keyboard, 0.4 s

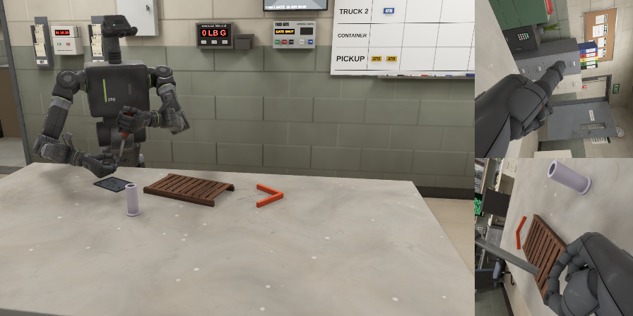R -460 497 1502, 88 -2 47, 42 48 -77, 0, tips 18 39 106, 19 51 108, 7 45 66, -10 42 58, -22 40 53. L -443 285 1426, -91 -39 -15, -3 -29 96, 0, tips 67 -94 80, 22 -45 75, 5 -40 71, -12 -38 70, -29 -47 75. Base. Camera 618, 0 31 95, 100 1 0

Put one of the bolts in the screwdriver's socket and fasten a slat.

R> d2 r3 s1 i1 l1
